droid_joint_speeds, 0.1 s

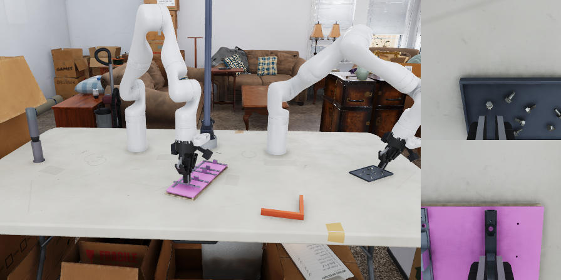R joints 34 43 0 93 0 44 33, 479 -43 59, 0 0 -100, 93 -38 0, 7. L joints -33 56 43 85 -25 68 48, 281 729 44, -29 -18 -94, 51 -86 0, 8. Camera 1581 91 585, -94 -4 -33, -5 100 0

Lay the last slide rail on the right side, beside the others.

[0.00, 0.10, 0.00, -0.11, 0.04, 0.12, 0.06, 1.00, 0.00, 0.00, 0.00, 0.00, 0.00, 0.00, 0.00, 0.89]
